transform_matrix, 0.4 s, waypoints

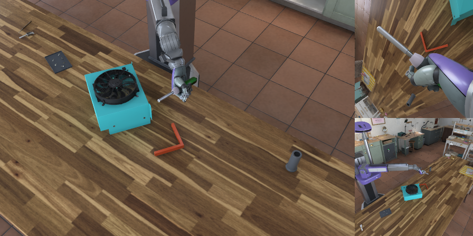R 667 730 273, 20 97 -16, 33 -22 -92, 0, tips 35 63 103, 19 32 75, 6 29 74, -8 26 69, -19 29 64. Base. Camera 1492 1259 1344, -51 -37 -77, -59 81 0
matrix: 0.923 0.327 0.203 0.667 -0.135 -0.218 0.967 0.730 0.360 -0.920 -0.157 0.273; gripper: 0.000; thumb: 0.035 0.063 0.103; index: 0.019 0.032 0.075; middle: 0.006 0.029 0.074; ring: -0.008 0.026 0.069; little: -0.019 0.029 0.064
base: 0.000 0.000 0.000

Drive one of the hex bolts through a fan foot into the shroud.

matrix: 0.923 0.326 0.203 0.576 -0.134 -0.223 0.966 0.732 0.360 -0.919 -0.162 0.274; thumb: 0.034 0.065 0.102; index: 0.019 0.031 0.073; ring: -0.008 0.026 0.068; little: -0.017 0.029 0.057
